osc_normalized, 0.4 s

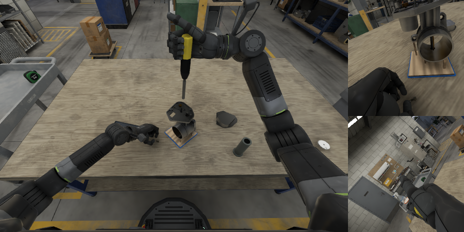R 450 16 1239, -57 82 -1, 82 57 -1, 0, tips 66 95 80, 22 47 75, 5 45 75, -12 45 75, -29 48 75. L 436 96 773, -10 -36 -93, -91 40 -6, 3, tips 18 -33 106, 18 -60 108, 7 -43 74, -10 -40 66, -21 -39 60. Base. Head 0 50. Camera 79 1 1411, 63 0 -78, 0 -100 0

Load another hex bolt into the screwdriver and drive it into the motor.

[0.000, 0.000, 0.000, 0.000, 0.000, 0.000, 1.00, 0.000, 0.000, 0.000, 0.000, 0.000, 0.000, 0.000, 0.000, 0.000, 0.000, 0.000, 0.000, 0.000, 0.000, 0.000, -0.009, -0.021, -0.016, 0.000, 0.000, 0.000, 0.94, 0.000, 0.000, 0.000, 0.000, 0.000, 0.000, 0.000, 0.000, 0.000, 0.000, 0.000, 0.000, 0.000, 0.000, 0.000, 0.000, 0.000, 0.000, 0.000, 0.000]
